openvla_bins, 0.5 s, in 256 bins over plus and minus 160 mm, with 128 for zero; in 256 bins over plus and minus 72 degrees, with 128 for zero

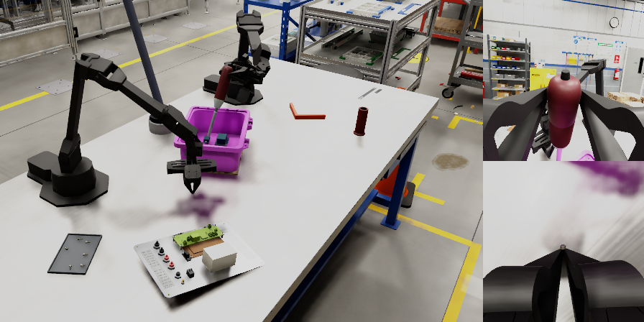R -155 95 1455, -2 86 51, 99 -5 13, 2. L -49 -273 1448, -61 23 -76, -78 -35 52, 35. Camera 852, 3 -86 -52

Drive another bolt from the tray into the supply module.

124 103 125 156 146 136 0 97 163 102 130 129 129 96
